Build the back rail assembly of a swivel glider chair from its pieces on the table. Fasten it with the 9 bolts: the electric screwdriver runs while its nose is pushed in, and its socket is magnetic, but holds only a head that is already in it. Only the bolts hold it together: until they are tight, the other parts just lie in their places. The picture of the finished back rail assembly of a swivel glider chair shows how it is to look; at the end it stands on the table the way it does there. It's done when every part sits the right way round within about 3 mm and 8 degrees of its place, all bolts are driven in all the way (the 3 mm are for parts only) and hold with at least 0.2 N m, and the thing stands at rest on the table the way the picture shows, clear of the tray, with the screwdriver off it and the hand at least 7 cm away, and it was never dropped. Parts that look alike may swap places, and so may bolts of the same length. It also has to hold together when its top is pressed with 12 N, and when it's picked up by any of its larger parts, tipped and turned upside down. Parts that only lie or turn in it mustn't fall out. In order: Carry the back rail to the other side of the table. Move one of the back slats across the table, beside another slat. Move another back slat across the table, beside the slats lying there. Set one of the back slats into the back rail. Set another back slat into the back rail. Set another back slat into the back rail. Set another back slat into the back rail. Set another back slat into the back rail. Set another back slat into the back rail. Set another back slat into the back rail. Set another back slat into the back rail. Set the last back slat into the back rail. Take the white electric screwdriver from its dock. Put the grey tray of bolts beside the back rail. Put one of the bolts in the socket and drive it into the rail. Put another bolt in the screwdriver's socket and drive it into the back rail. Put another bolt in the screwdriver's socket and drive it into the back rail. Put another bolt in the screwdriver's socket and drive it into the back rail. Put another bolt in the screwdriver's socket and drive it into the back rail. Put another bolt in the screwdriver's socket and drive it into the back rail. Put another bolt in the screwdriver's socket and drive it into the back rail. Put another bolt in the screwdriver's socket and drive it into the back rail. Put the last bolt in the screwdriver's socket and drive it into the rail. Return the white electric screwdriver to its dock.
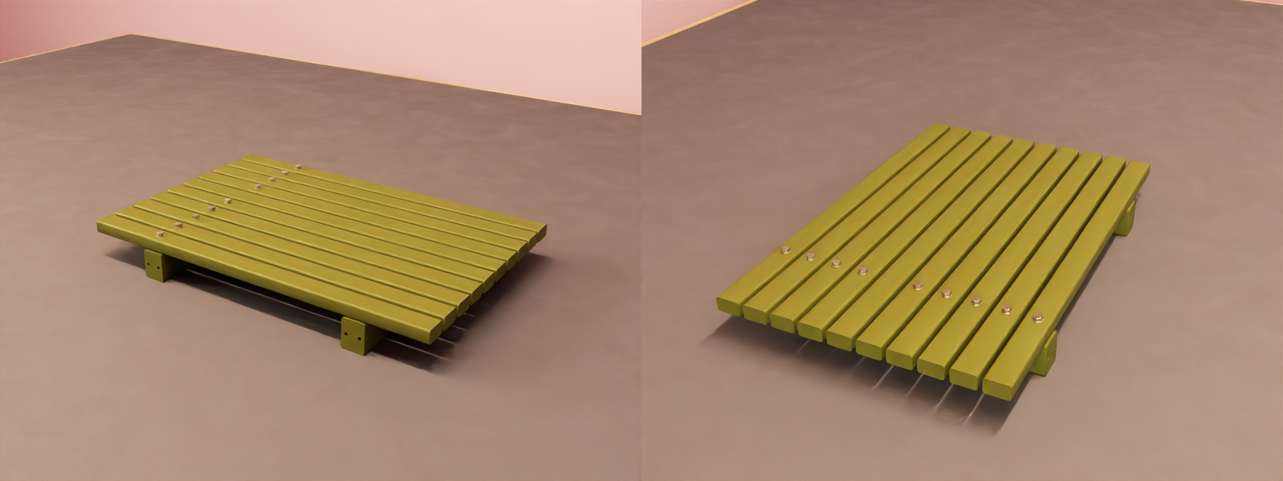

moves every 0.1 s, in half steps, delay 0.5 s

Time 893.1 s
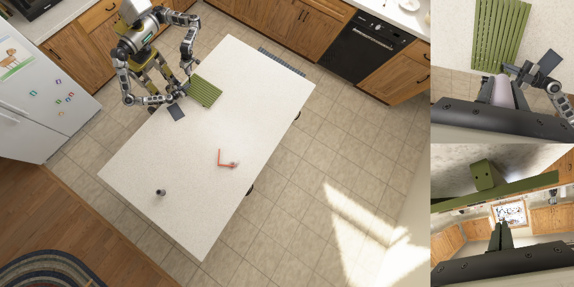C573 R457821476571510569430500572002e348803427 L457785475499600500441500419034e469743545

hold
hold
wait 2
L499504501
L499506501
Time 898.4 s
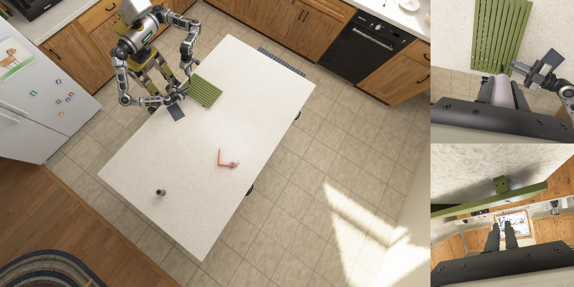C573 R454825465567534566430500572012e347791419 L457786476499600500441500419034e469751544

R503514500 L471522467499500499500
L483534483
L494536494
L497528500
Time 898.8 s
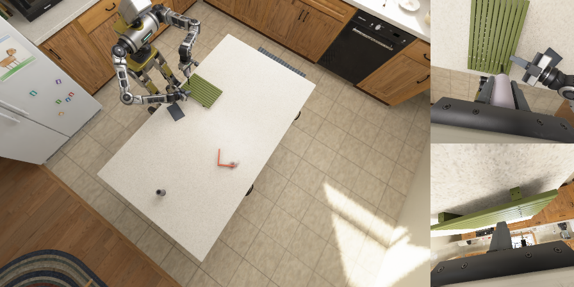C573 R457830462560555558430500572000e355781416 L454787472499600500441500419034e468748542

R499500499 L499516501
hold
Le501492501
hold
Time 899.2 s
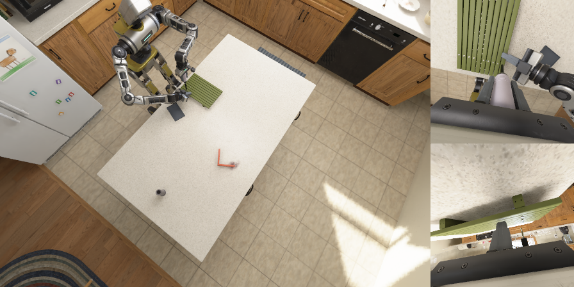C573 R457833462559557557430500572000e357782416 L449794466500600500441500419034e464751535

L499498501
hold
L500498500
hold
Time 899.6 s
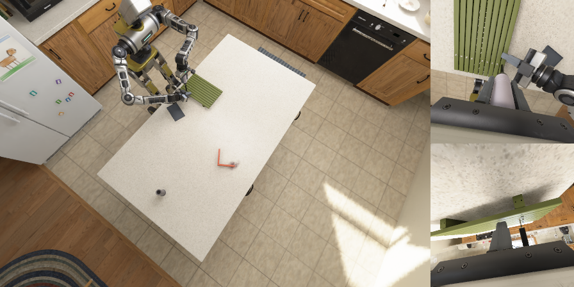C573 R457833462559557557430500572000e357782416 L449797466499600500441500419034e465753536

hold
hold
hold
hold
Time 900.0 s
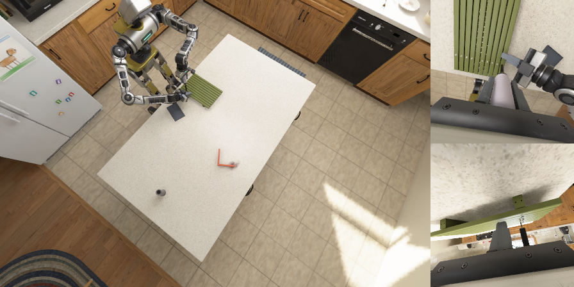C573 R457833462559557557430500572000e357782416 L449797466499600500441500419034e465753536

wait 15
L494500503
L489502505
L493504504
L497504500
L500504500
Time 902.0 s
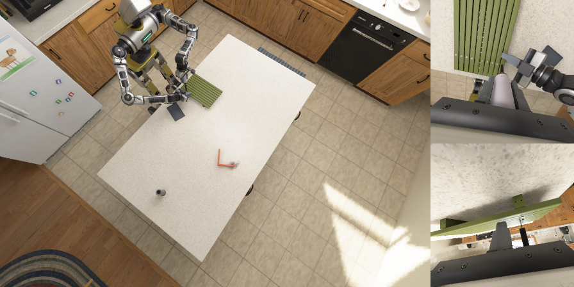C573 R457833462559557557430500572000e357782416 L449797466499600500441500419034e465752536

L500504500
L501504501
L500504500
L500502500
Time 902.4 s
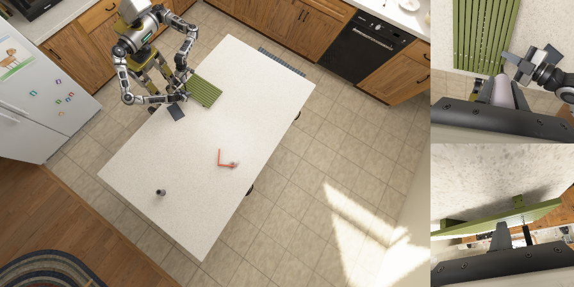C573 R457833462559557557430500572000e357782416 L448798467499600500441500419034e465753536

L500500500
hold
hold
hold
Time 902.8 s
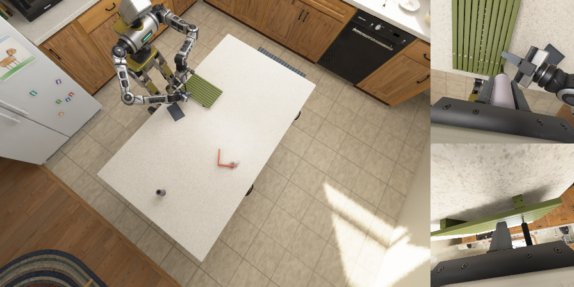C573 R457833462559557557430500572000e357782416 L448799467499600500441500419034e465754536

L500502500
L500504500
L500506500
L500504500
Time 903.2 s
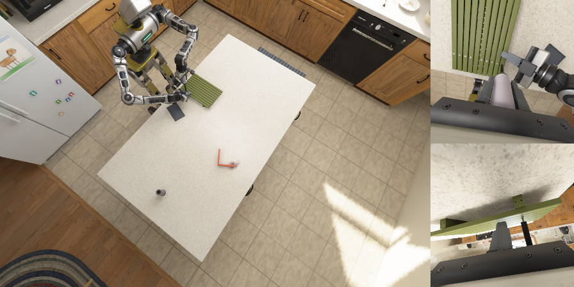C573 R457833462559557557430500572000e357782416 L448800467499600500441500419034e465754536

L500504500
L500504500
L500504500
L500506500
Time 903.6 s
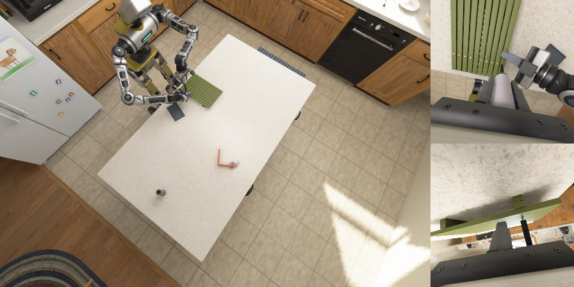C573 R457833462559557557430500572000e357782416 L448801467499600500441500419034e465755536

L500508500
hold
hold
L500508500
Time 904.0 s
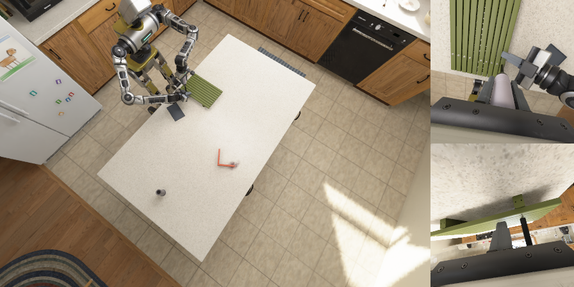C573 R457833462559557557430500572000e357782416 L448802467499600500441500419034e465755536

hold
hold
hold
hold
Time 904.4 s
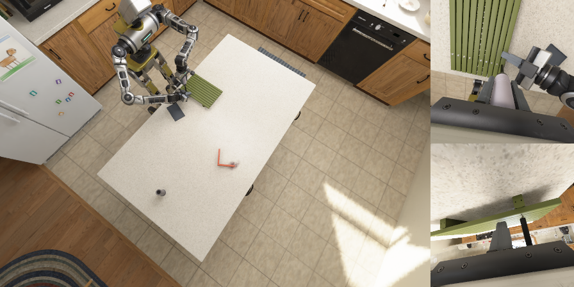C573 R457833462559557557430500572000e357782416 L448802467499600500441500419034e465755536

hold
hold
hold
hold
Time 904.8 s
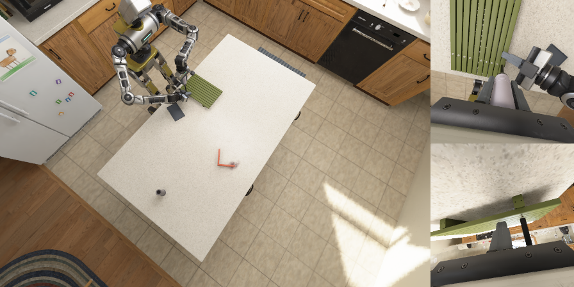C573 R457833462559557557430500572000e357782416 L448802467500600500441500419034e465755536

L499508499e489568494
hold
hold
hold
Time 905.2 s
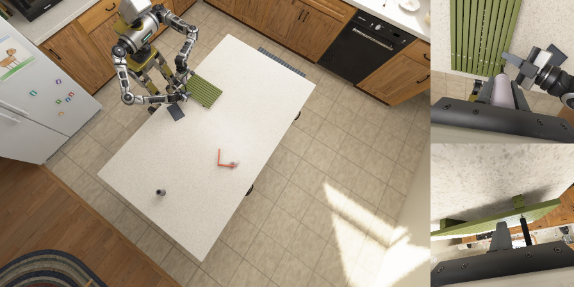C573 R457833462559557557430500572000e357782416 L448802467500600500441500419034e465755536

L501510501
hold
hold
hold
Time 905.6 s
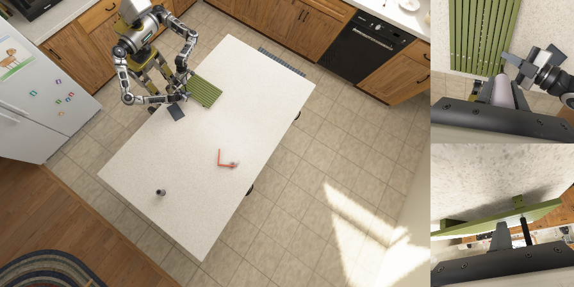C573 R457833462559557557430500572000e357782416 L447802467499600500441500419034e463763535

hold
hold
hold
hold
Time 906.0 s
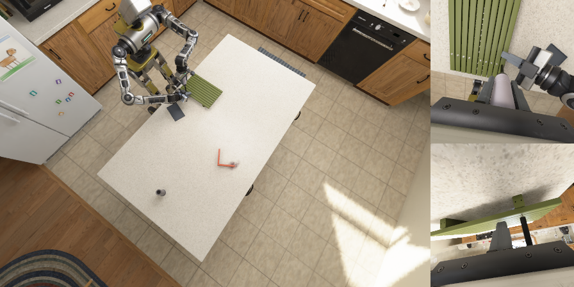C573 R457833462559557557430500572000e357782416 L448802467499600500441499419034e464764535

hold
L500508500
L500510500
hold
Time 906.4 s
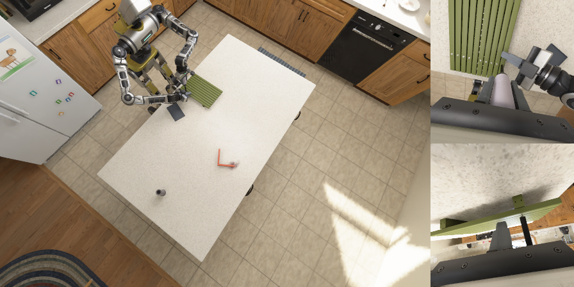C573 R457833462559557557430500572000e357782416 L448803467499600500441499419034e464764535

L501510499
hold
L501510501
L501510501
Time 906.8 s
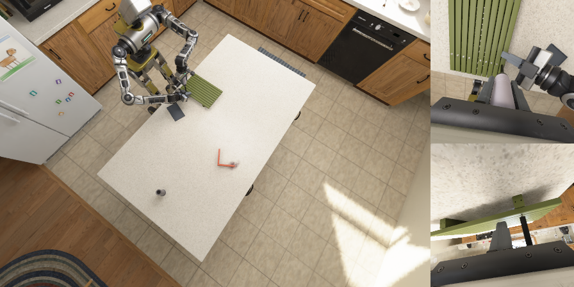C573 R457833462559557557430500572000e357782416 L447803467499600500441500419034e464764535

hold
hold
hold
L500510500
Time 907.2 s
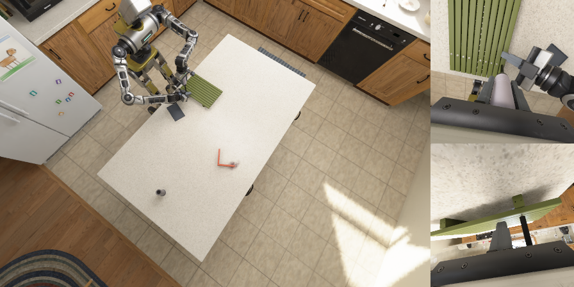C573 R457833462559557557430500572000e357782416 L448803467499600500441500419034e463764535

hold
hold
L501510501
hold
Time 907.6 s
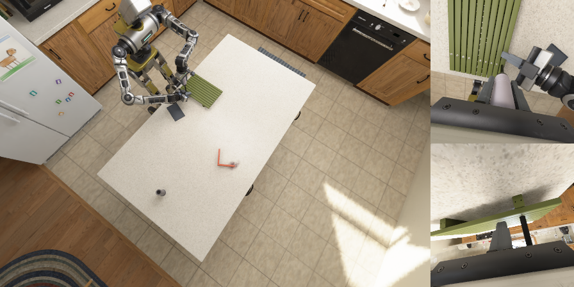C573 R457833462559557557430500572000e357782416 L448803467499600500441499419034e463764535

hold
L501510499
hold
L500510500
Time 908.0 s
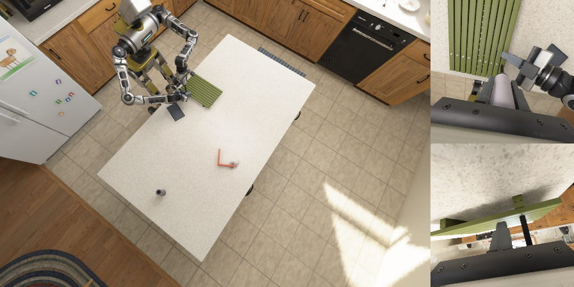C573 R457833462559557557430500572000e357782416 L447803467499600500441500419034e463764535

hold
L501510501
hold
L503512500
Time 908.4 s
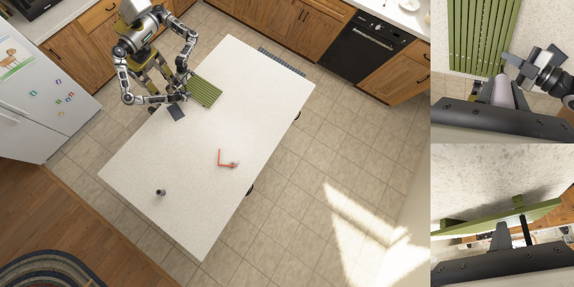C573 R457833462559557557430500572000e357782416 L448804467499600500441500419034e463764535

hold
L500508500
L500508500
hold
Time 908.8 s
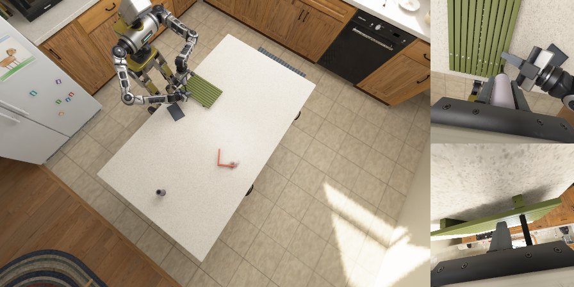C573 R457833462559557557430500572000e357782416 L447804467499600500441499419034e463764535

hold
hold
hold
hold
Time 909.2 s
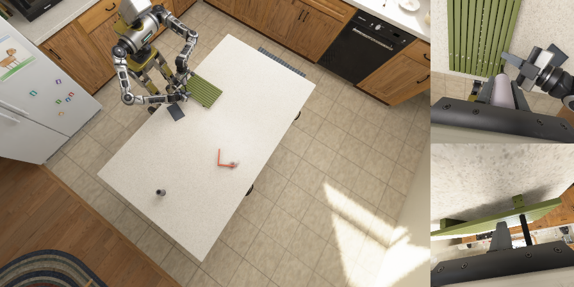C573 R457833462559557557430500572000e357782416 L447804467499600500441500419034e463764535

hold
L501510501
hold
hold
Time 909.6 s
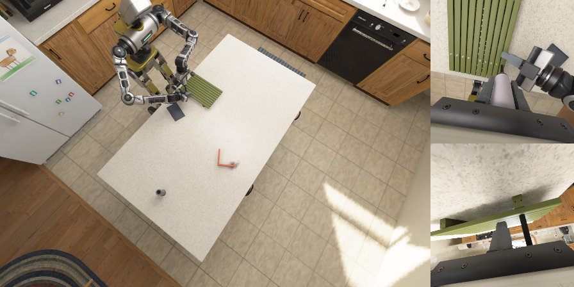C573 R457833462559557557430500572000e357782416 L447804467499600500441500419034e463764535

L501510499
hold
hold
hold
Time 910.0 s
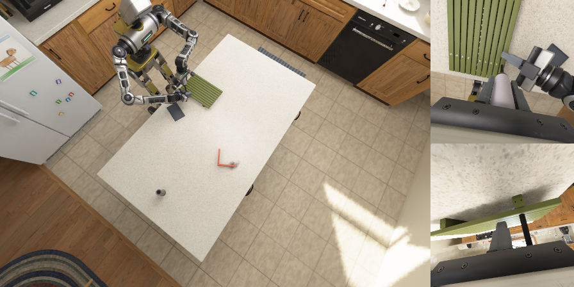C573 R457833462559557557430500572000e357782416 L447804467499600500441499419034e463764535

Le497518500
R501504499
R501508499
R501508499 L501506501
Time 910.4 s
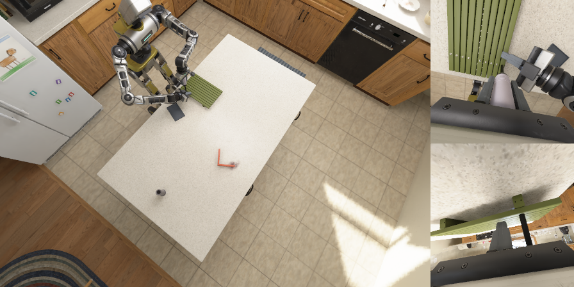C573 R457833462559557557430500572000e357782416 L447804467499600500441500419034e463765535

R501506499 L501502501e504492504
L501498501
L501494499e504482501
L500490500
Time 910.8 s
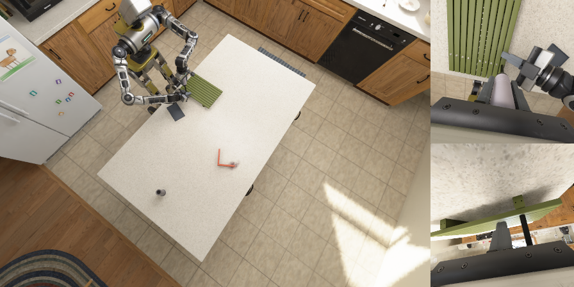C573 R457833462559557557430500572000e357783416 L448804467499600500441500419034e463766535

L500484500e504476501
L499482501
hold
L500498500
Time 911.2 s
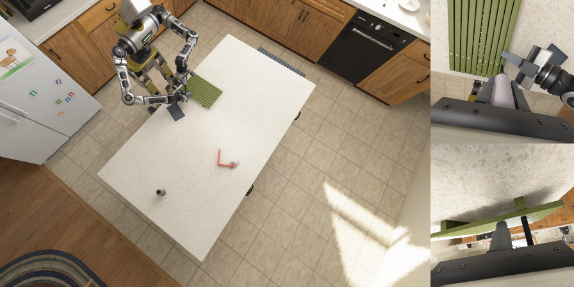C573 R457834462559557557430500572000e357783416 L447803467499600500441499419034e464764535

hold
hold
L500498500
R500498500 L500492500
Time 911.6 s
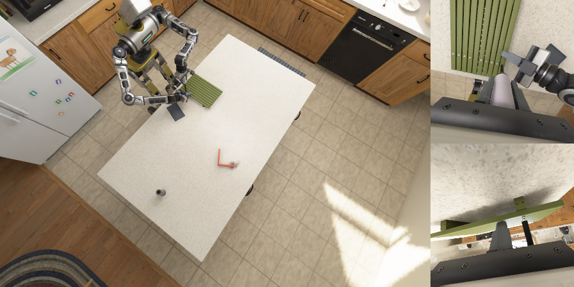C573 R457834462559557557430500572000e357783416 L447801467500600500441500419034e464761535

R499492499 L500482500e501478501
R492476491 L499466501e503460500
R485462484 L499456501
R479462478 L499460501e500470500
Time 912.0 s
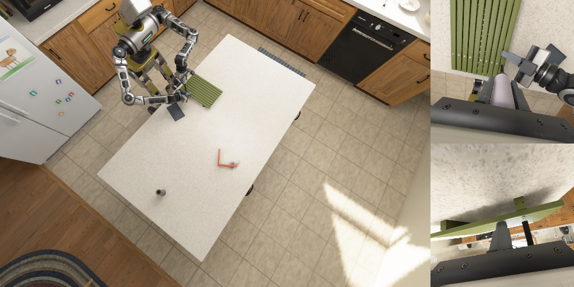C573 R457834462559557557430500572000e357783416 L447801467499600500441500419034e464761535

R478466477e472480488 L500466500
R480476483 L500482500e500482500
R486484488e485494493 L500494500
R494486494500500500500 Le501490501
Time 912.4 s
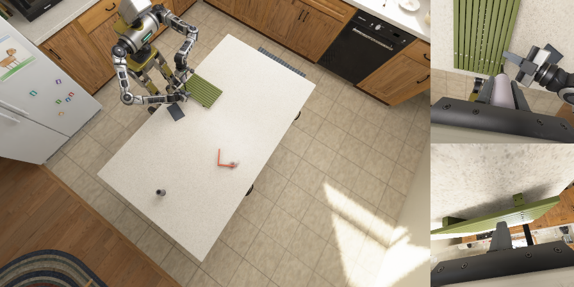C573 R456831460559557557430500572000e356781416 L447796467500600500441500419034e465756535

Re497504497
L500498500e501496501
Re499506499
Le501494501
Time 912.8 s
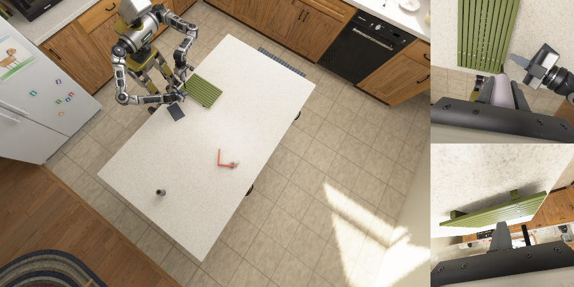C573 R452824456559557557430500572000e350777413 L447790467500600500441500419034e464752535

Re499506499
Le501494501
Re499506499
Le501492501
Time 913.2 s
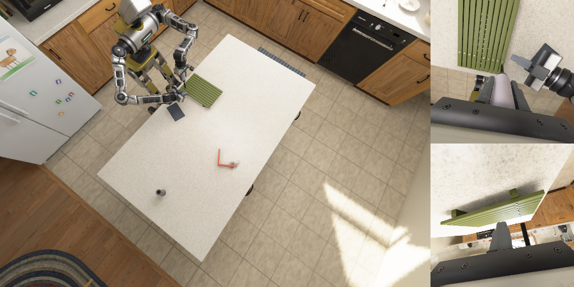C573 R451823455559557557430500572000e349776413 L447790467499600500441500419034e464751535

Re499506499
Le501494501
Re499506499
Le501494501
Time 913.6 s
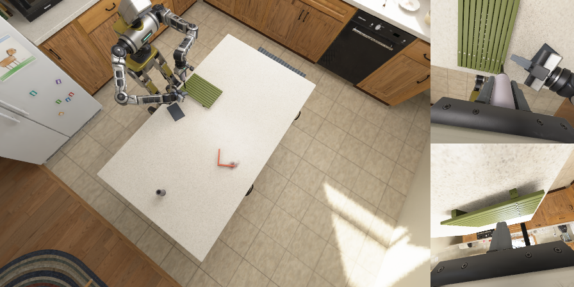C573 R451823455559557557430500572000e349776413 L447790467499600500441500419034e464751535

Re499506499
Le501494501
Re499506499
Le501492501
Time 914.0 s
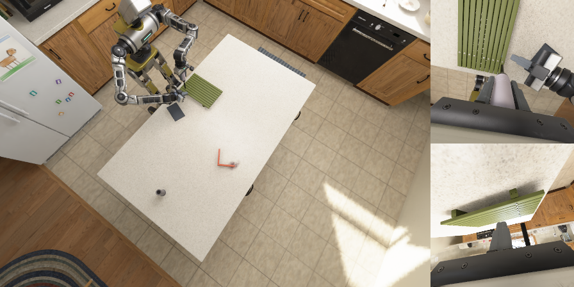C573 R451823455559557557430500572000e349775413 L447790467500600500441500419034e464751535

Re499506499
Le501494501
Re499506499
Le501494501
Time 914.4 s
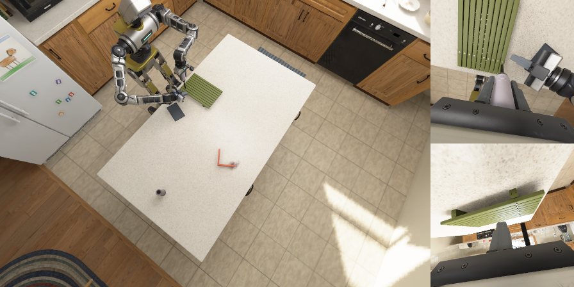C573 R451823455559557557430500572000e349775413 L447790467500600500441500419034e464751535

Re499506499
Le501494501
Re499506499
Le501492501
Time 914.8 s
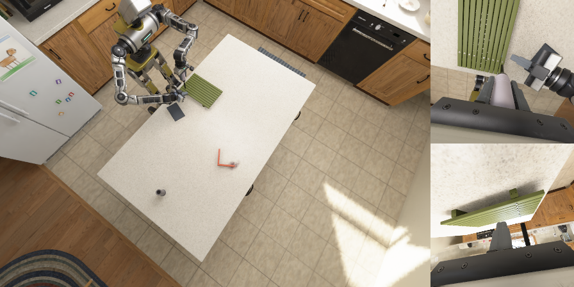C573 R451823455559557557430500572000e349775413 L447790467500600500441500419034e464751535

Re499506499
Le501494501
Re499506499
Le501494501
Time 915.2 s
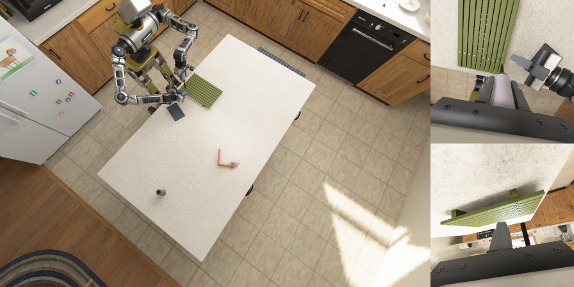C573 R451823455559557557430500572000e349775413 L447790467500600500441500419034e464751535

hold
hold
hold
hold
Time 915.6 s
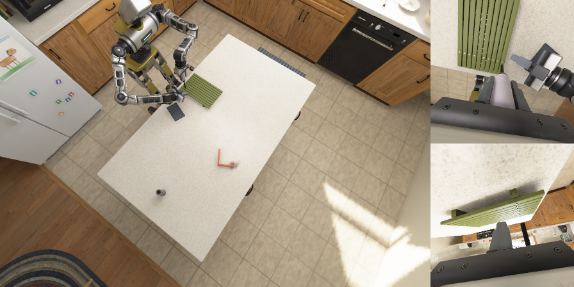C573 R451823455559557557430500572000e349775413 L447790467500600500441500419034e464751535

hold
hold
hold
hold
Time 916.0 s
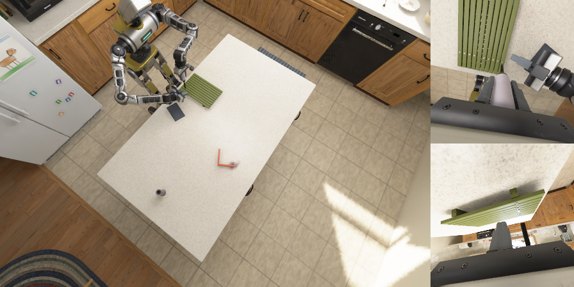C573 R451823456559557557430500572000e349775413 L447791467499600500441500419034e465751535

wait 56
R500498500497500500540 L501496501
R497492497486490497540 L514482520e514478520
R493484493472478494540e506480494 L529464541e525462543
R492476491459470490532 L539460563e533454566
R490476490453466489500 L538468577
R492470489452464488500 L537472587e533482585
R492474489452464488500e511466495 L538484594
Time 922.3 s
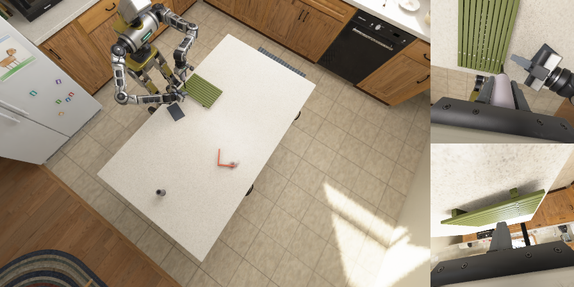C573 R451823456559558557430500572000e350775413 L447790467499600500441500419034e465751535

R487476490451462489500 L541488594e524480597
R482478495452460491500 L543488590
R476482501455458494500 L544488588e507492593
R470484501456456498500 L544488591
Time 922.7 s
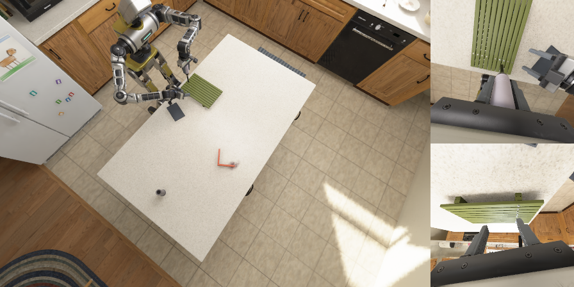C573 R450818454552569550418523553060e351770411 L455783480500600500441499419034e471743548

R470482501458454499500 L541484588
R470480501459454501500 L534484581
R467484504460452505500e513470499 L529490567
R466484505462452507500 L525494554
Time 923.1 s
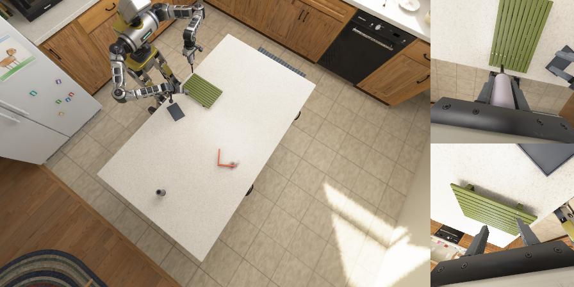C573 R446813452545582535411545509060e353762410 L465780502500600499441499419034e477740575

R469484505463452508500 L518494541
R470484507466450508500 L511494528
R472484505469452511500 L505496514
R473486501472456511500 L503496506
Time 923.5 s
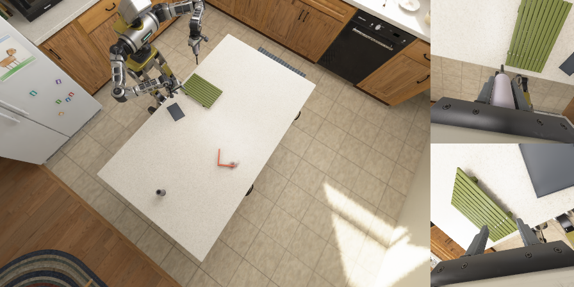C573 R439809452535591521416541464060e355756410 L473778521500600500441499419034e475741592

R476488501477464511500
R480490500481470510500
R486494500487476507500
R490496498490484504500
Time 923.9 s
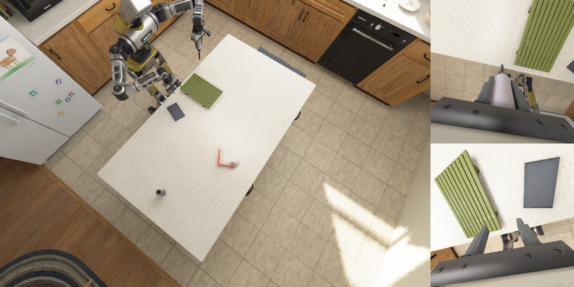C573 R433806453526596508433524430060e357753410 L476777528500600500441499419034e474742598

R496498499494492503500e504488501
hold
R500500500
hold
